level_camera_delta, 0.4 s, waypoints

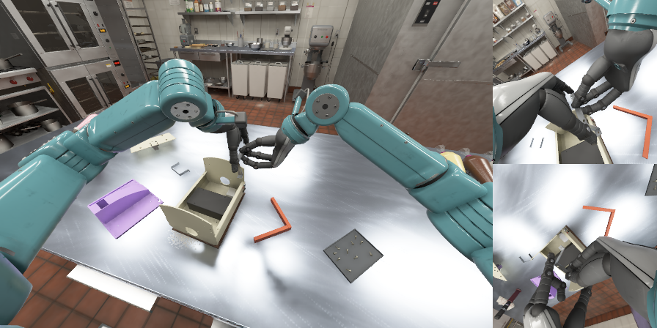R -4 263 351, -93 26 27, 24 96 -10, 0, tips 16 39 124, 22 49 125, 5 51 125. L -14 266 353, 21 98 -3, -28 3 -96, 66, tips 15 9 124, 15 -100 125, 6 -44 75. Base. Head 16 41. Camera 531, 0 65 76, 100 0 0

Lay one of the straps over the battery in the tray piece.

Rt502517493i498491496m500495498 L501503499500500500499t500500500i500499500m500501501 B500500500
